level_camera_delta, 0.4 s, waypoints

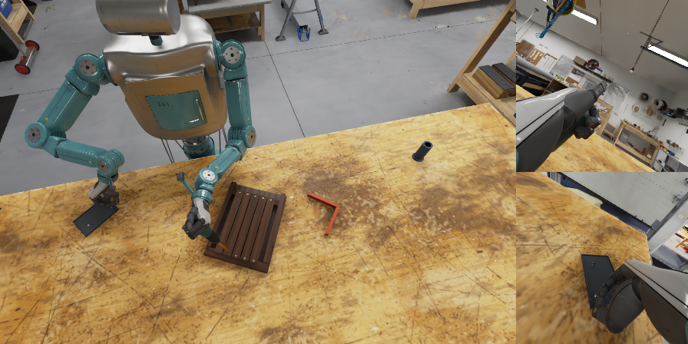R -592 923 451, 16 97 -21, -98 13 -16, 0, tips 18 38 106, 19 51 108, 7 44 70. L -234 710 236, -58 8 -81, -73 37 57, 0, tips 65 -95 80, 22 -32 66, 5 -29 64. Base. Camera 961, -2 84 54, 100 3 0

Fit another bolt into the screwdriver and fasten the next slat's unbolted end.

R542484491484483481500t500501499i500499500m500500499 L478484509510512502500t500499500i500497496m500495494 B500500500
